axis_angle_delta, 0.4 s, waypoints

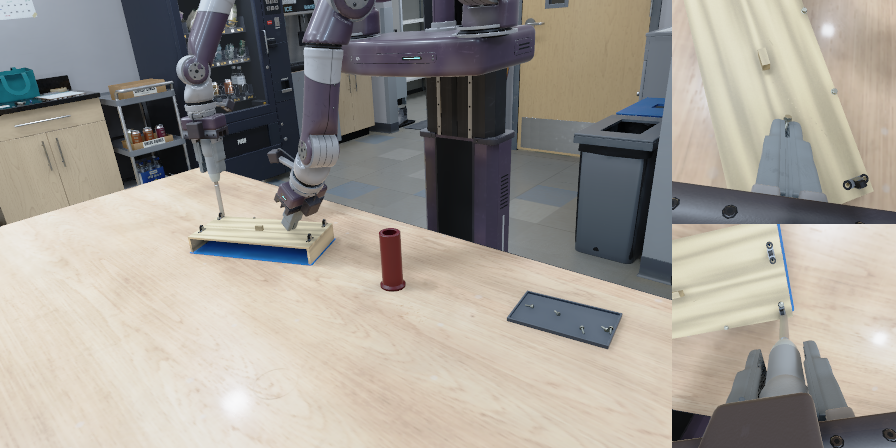R 478 -287 171, 1 1 -100, 42 -91 -1, 35. L 442 -51 69, 0 -59 -81, -100 1 0, 2. Base. Camera 1031 804 487, -59 -70 -39, -73 67 -10

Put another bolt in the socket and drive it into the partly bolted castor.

right position: -0.1 0.0 -0.4; rotation: 0.18 0.92 -0.36 0.2; gripper: 0.0
left position: 0.0 0.0 0.0; gripper: 0.0
base: 0.0 0.0 0.0
